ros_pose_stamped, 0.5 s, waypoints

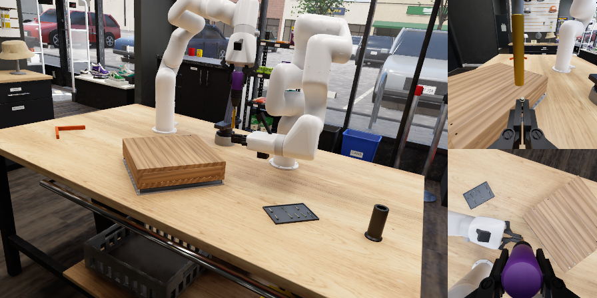R 303 196 366, 36 14 -92, 33 -94 -1, 36. L 302 223 151, 8 -99 -8, -100 -8 0, 2. Camera 1324 738 522, -82 -46 -34, -51 85 9
right_pose: {position: {x: 0.3027, y: 0.1961, z: 0.3658}, orientation: {x: -0.967, y: -0.164, z: -0.190, w: 0.038}}
right_gripper: {position: 0.0364}
left_pose: {position: {x: 0.3024, y: 0.2229, z: 0.1508}, orientation: {x: 0.539, y: -0.498, z: 0.500, w: 0.459}}
left_gripper: {position: 0.0018}

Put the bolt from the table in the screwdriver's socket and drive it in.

right_pose: {position: {x: 0.2994, y: 0.1954, z: 0.3512}, orientation: {x: -0.967, y: -0.163, z: -0.190, w: 0.039}}
right_gripper: {position: 0.0009}
left_gripper: {position: 0.0002}
